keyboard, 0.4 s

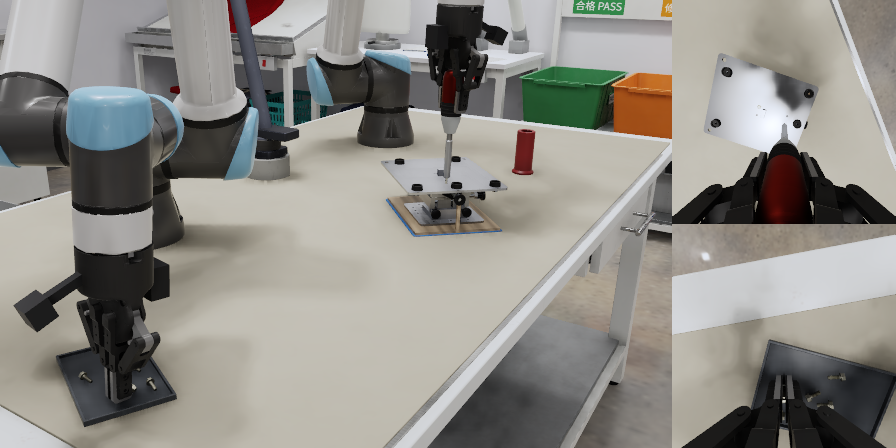R -228 404 635, -6 100 -5, -72 -1 69, 3. L 198 204 1184, -2 100 2, 47 2 -88, 38. Camera 433, 0 34 94, 100 0 0

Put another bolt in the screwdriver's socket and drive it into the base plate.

R> d1 r12 w2 x3 L> f3 x10
